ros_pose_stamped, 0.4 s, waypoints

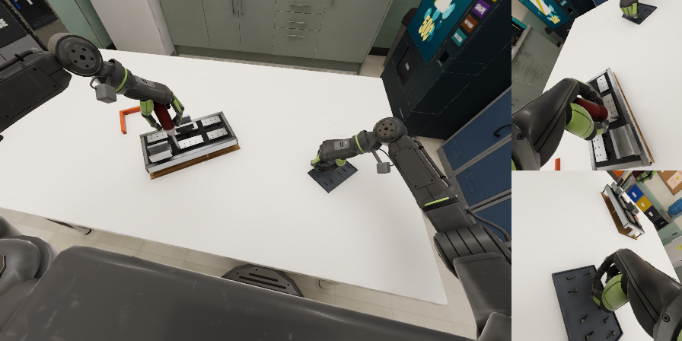R 501 -126 13, 0 10 -99, -4 99 10, 0, tips 18 41 105, 19 54 107, 7 45 63, -10 43 56, -22 42 51. L 452 346 177, -3 6 -100, -70 71 6, 33, tips 17 -21 124, 24 -69 125, 7 -70 124, -10 -43 56, -22 -42 51. Base. Head 12 56. Camera 92 16 555, 55 12 -83, 21 -98 0
right_pose: {position: {x: 0.5008, y: -0.1259, z: 0.0132}, orientation: {x: -0.018, y: 0.998, z: 0.052, w: 0.002}}
right_gripper: {position: 0.0000}
right_thumb: {thumb_x: 0.0177, thumb_y: 0.0408, thumb_z: 0.1054}
right_index: {index_x: 0.0193, index_y: 0.0538, index_z: 0.1071}
right_middle: {middle_x: 0.0067, middle_y: 0.0449, middle_z: 0.0629}
right_ring: {ring_x: -0.0101, ring_y: 0.0430, ring_z: 0.0562}
right_little: {little_x: -0.0221, little_y: 0.0422, little_z: 0.0511}
left_pose: {position: {x: 0.4515, y: 0.3456, z: 0.1767}, orientation: {x: 0.378, y: -0.925, z: -0.034, w: 0.000}}
left_gripper: {position: 0.0330}
left_thumb: {thumb_x: 0.0166, thumb_y: -0.0214, thumb_z: 0.1239}
left_index: {index_x: 0.0241, index_y: -0.0692, index_z: 0.1252}
left_middle: {middle_x: 0.0067, middle_y: -0.0695, middle_z: 0.1239}
left_ring: {ring_x: -0.0101, ring_y: -0.0429, ring_z: 0.0560}
left_little: {little_x: -0.0216, little_y: -0.0421, little_z: 0.0511}
base: {forward: 0.0000, left: 0.0000, turn_left: 0.000}
head: {pan: 0.207, tilt: 0.971}

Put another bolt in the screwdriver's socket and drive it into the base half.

right_pose: {position: {x: 0.5009, y: -0.1261, z: 0.0129}, orientation: {x: -0.019, y: 0.998, z: 0.052, w: 0.002}}
right_thumb: {thumb_x: 0.0180, thumb_y: 0.0442, thumb_z: 0.1036}
right_index: {index_x: 0.0195, index_y: 0.0505, index_z: 0.1052}
right_middle: {middle_x: 0.0066, middle_y: 0.0446, middle_z: 0.0629}
right_ring: {ring_x: -0.0101, ring_y: 0.0431, ring_z: 0.0559}
right_little: {little_x: -0.0218, little_y: 0.0423, little_z: 0.0511}
left_pose: {position: {x: 0.4507, y: 0.3458, z: 0.1735}, orientation: {x: 0.378, y: -0.925, z: -0.030, w: 0.001}}
left_gripper: {position: 0.0322}
left_thumb: {thumb_x: 0.0160, thumb_y: -0.0214, thumb_z: 0.1239}
left_index: {index_x: 0.0241, index_y: -0.0668, index_z: 0.1252}
left_middle: {middle_x: 0.0066, middle_y: -0.0676, middle_z: 0.1243}
left_ring: {ring_x: -0.0101, ring_y: -0.0414, ring_z: 0.0609}
left_little: {little_x: -0.0210, little_y: -0.0406, little_z: 0.0557}
base: {forward: 0.0000, left: -0.0001, turn_left: 0.000}
